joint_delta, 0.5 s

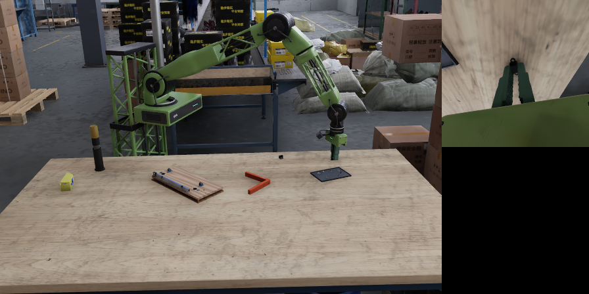R joints -4 61 87 0 32 -40, 963 68 -2, -1 -1 -100, -70 71 0, 11. Torso joints 698. Base. Camera 1356 -1903 845, -42 83 -37, 90 44 -3

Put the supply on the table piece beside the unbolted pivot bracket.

R507472530500498534497
